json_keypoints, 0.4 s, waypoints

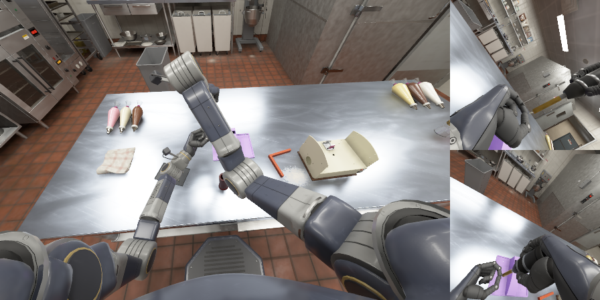R 572 37 309, 7 -1 -100, 96 -29 7, 27, tips 14 27 124, 23 68 125, 6 69 125, -10 43 56, -22 42 51. L 578 30 168, 20 -95 23, -98 -20 1, 0, tips 17 -40 105, 19 -51 108, 7 -45 65, -10 -42 57, -22 -41 52. Base. Camera 108 -5 674, 59 -4 -80, -7 -100 0
{"right": {"points": [563.9, 38.9, 428.3, 549.4, 43.9, 307.0, 594.1, 30.4, 310.1], "thumb": [13.9, 26.8, 123.7], "index": [23.3, 68.0, 124.8], "middle": [6.2, 69.1, 124.8], "ring": [-10.1, 43.0, 55.8], "little": [-21.8, 41.9, 51.1]}, "left": {"points": [554.0, 143.9, 140.3, 568.0, 27.6, 168.5, 587.6, 31.7, 168.4], "thumb": [17.3, -40.5, 105.5], "index": [19.3, -50.5, 107.8], "middle": [6.7, -44.6, 64.9], "ring": [-9.9, -42.1, 57.4], "little": [-21.6, -41.0, 52.2]}, "base": [0.0, 0.0, 0.000]}

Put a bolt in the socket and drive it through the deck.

{"right": {"points": [563.8, 39.1, 429.4, 556.4, 41.8, 308.6, 586.9, 32.6, 310.7], "thumb": [18.2, 56.7, 111.8], "index": [21.2, 52.7, 119.9], "middle": [6.2, 54.8, 119.6], "ring": [-10.6, 42.6, 56.3], "little": [-21.4, 42.0, 51.4]}, "left": {"points": [553.3, 144.6, 133.7, 567.4, 28.4, 161.9, 587.1, 32.5, 161.8], "thumb": [18.2, -41.5, 105.4], "index": [20.0, -47.7, 106.2], "middle": [6.7, -43.6, 66.9], "ring": [-9.9, -42.1, 59.5], "little": [-20.7, -40.0, 53.7]}}
